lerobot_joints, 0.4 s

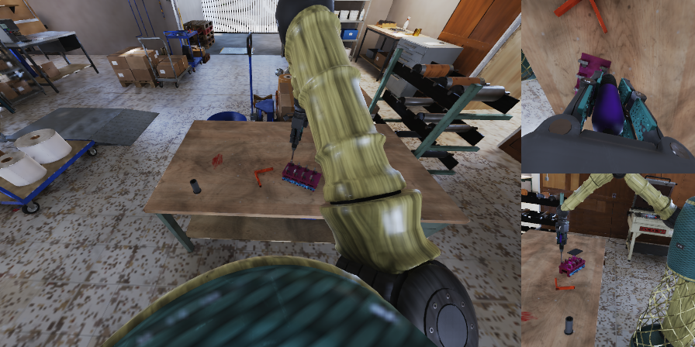R joints 124 10 -31 85 30 -45 96, 763 -589 1028, 0 1 -100, 57 -82 0, 29. Torso joints 770. Base. Head -27 47. Camera 122 -38 1618, 61 -31 -73, -45 -89 0
{"j1.pos": 124.2, "j2.pos": 10.2, "j3.pos": -31.4, "j4.pos": 85.2, "j5.pos": 30.0, "j6.pos": -45.0, "j7.pos": 96.2, "grip.pos": 26, "t1.pos": 769.5, "forward.pos": 0.0, "left.pos": 0.0, "turn_left.pos": 0.0, "pan.pos": -27.0, "tilt.pos": 46.9}

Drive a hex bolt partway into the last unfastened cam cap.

{"j1.pos": 124.3, "j2.pos": 10.1, "j3.pos": -31.3, "j4.pos": 85.4, "j5.pos": 30.0, "j6.pos": -44.8, "j7.pos": 96.2, "grip.pos": 13, "t1.pos": 769.6, "forward.pos": 0.0, "left.pos": 0.0, "turn_left.pos": 0.0, "pan.pos": -27.0, "tilt.pos": 46.9}
